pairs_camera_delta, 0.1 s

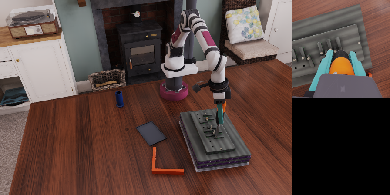R 299 79 951, 22 82 53, -22 58 -79, 30. Camera 1604, -5 -81 -59

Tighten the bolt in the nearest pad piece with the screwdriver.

position x=+0 y=+1 z=+2 rotation rx=+0.5 ry=-0.1 rz=+0.0 grip=-30
